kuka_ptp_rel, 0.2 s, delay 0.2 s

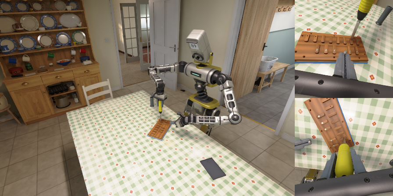R joints 85 33 -92 105 -95 87 52, 415 -101 204, 0 0 -100, 35 -94 0, 32. L joints 22 43 -54 105 -98 32 -47, 396 38 91, 26 -82 -51, -95 -31 1, 2. Torso joints 461. Base. Camera 1137 885 936, -46 -76 -47, -84 54 -5

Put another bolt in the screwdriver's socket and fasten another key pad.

R: PTP_REL {A1 1.77, A2 0.04, A3 1.39, A4 0.62, A5 2.00, A6 1.89, A7 0.43}
R: GRIP(0.0)
L: PTP_REL {A1 -0.09, A2 0.10, A3 0.01, A4 0.16, A5 -0.07, A6 -0.08, A7 0.03}
L: GRIP(0.0)
